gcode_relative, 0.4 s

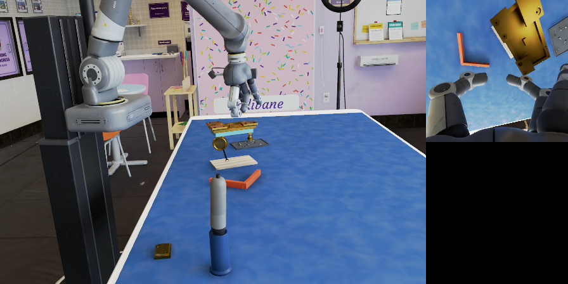R 517 84 211, 2 7 -100, 13 99 7, 36, tips 0 -31 158, 30 125 157, 0 28 160, -30 122 160. Base. Camera 780 -1210 504, -26 92 -28, 96 26 -6

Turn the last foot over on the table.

G91 G1 X-12.6 Y-78.6 Z-23.4 A0.0 B0.3 C-34.4 S36.4
